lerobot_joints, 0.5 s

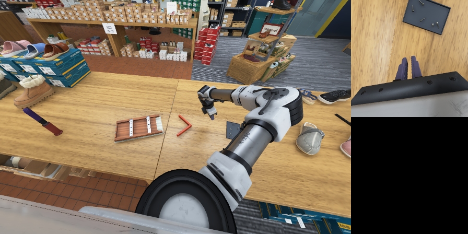R joints 45 106 -123 91 -93 71 -68, 790 -153 80, 5 -39 -92, -92 -38 11, 11. Torso joints 666. Base. Head 9 50. Camera 246 12 693, 64 10 -77, 16 -99 0
{"j1.pos": 44.8, "j2.pos": 106.1, "j3.pos": -122.9, "j4.pos": 91.3, "j5.pos": -92.6, "j6.pos": 71.0, "j7.pos": -68.0, "grip.pos": 10, "t1.pos": 665.5, "forward.pos": 0.0, "left.pos": 0.0, "turn_left.pos": 0.0, "pan.pos": 9.0, "tilt.pos": 49.9}

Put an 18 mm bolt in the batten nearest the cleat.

{"j1.pos": 49.0, "j2.pos": 102.5, "j3.pos": -127.7, "j4.pos": 92.1, "j5.pos": -120.9, "j6.pos": 75.4, "j7.pos": -55.9, "grip.pos": 10, "t1.pos": 664.9, "forward.pos": 0.0, "left.pos": 0.2, "turn_left.pos": 0.0, "pan.pos": 8.9, "tilt.pos": 49.9}
